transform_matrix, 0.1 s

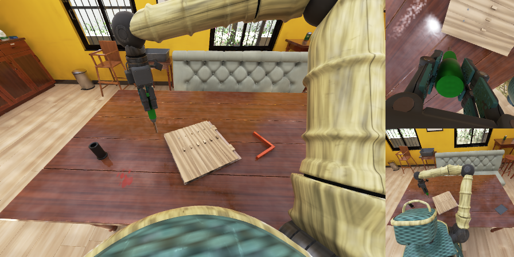R 605 69 267, 1 0 -100, -96 -28 -1, 36. Base. Camera 131 -16 549, 71 -14 -69, -20 -98 0
matrix: 0.284 -0.959 0.005 0.605 -0.959 -0.284 0.002 0.069 -0.001 -0.005 -1.000 0.267; gripper: 0.036
base: 0.000 0.000 0.000

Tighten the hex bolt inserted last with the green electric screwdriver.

matrix: 0.375 -0.927 0.004 0.607 -0.927 -0.375 -0.001 0.017 0.003 -0.003 -1.000 0.263; gripper: 0.000
